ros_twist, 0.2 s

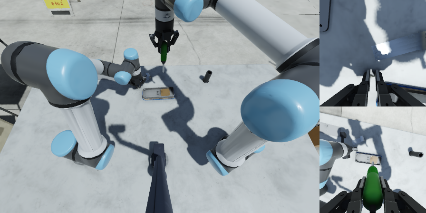R 471 -32 366, 0 0 -100, 19 -98 0, 31. L 499 139 26, 0 0 -100, 23 -97 0, 11. Camera -96 -1 845, 46 -1 -89, -2 -100 0

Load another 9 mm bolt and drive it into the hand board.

right_twist: {linear: {x: 0.000, y: 0.000, z: 0.000}, angular: {x: 0.00, y: 0.00, z: 0.00}}
right_gripper: {position: 0.021}
left_twist: {linear: {x: -0.001, y: 0.056, z: -0.001}, angular: {x: 0.00, y: 0.00, z: 0.00}}
left_gripper: {position: 0.000}
